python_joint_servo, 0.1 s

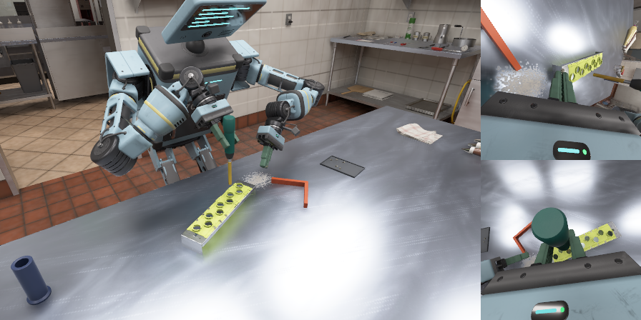R joints 94 30 -47 129 40 -107 56, 530 -123 239, 70 14 -70, 19 -98 0, 29. L joints 99 43 -81 121 56 -50 -88, 503 37 95, 39 -61 -69, 2 -74 67, 2. Torso joints 352. Base. Camera 1145 -542 601, -70 52 -49, 60 80 0
right.servo_j([1.637, 0.529, -0.827, 2.248, 0.705, -1.861, 0.977])
right.gripper.move(0.029)
left.servo_j([1.730, 0.745, -1.406, 2.107, 0.976, -0.864, -1.530])
left.gripper.move(0.002)
torso.move(0.352)
base.move(0.000, 0.000, 0.000)

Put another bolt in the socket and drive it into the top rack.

right.servo_j([1.638, 0.529, -0.826, 2.249, 0.706, -1.862, 0.978])
right.gripper.move(0.000)
left.servo_j([1.744, 0.714, -1.455, 2.116, 0.879, -0.796, -1.719])
left.gripper.move(0.000)
